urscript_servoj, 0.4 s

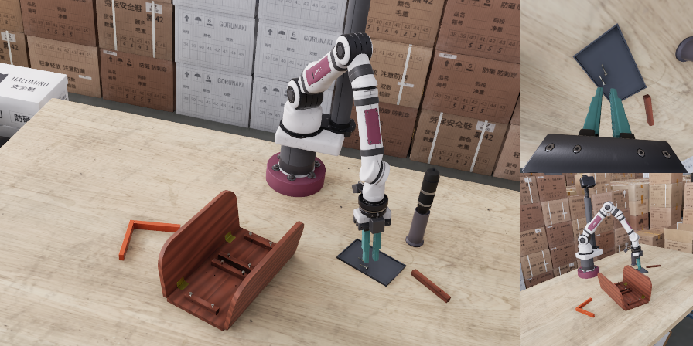R joints -37 36 113 3 28 -7, 311 253 48, 5 13 -99, -46 88 9, 13. Camera 1606 226 1195, -79 -16 -59, -25 97 7
servoj([-0.6401, 0.6338, 1.9709, 0.0571, 0.4856, -0.1210])
rq_move(212)

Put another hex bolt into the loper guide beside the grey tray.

servoj([-0.6575, 0.6558, 1.9095, -0.0683, 0.6003, 0.4362])
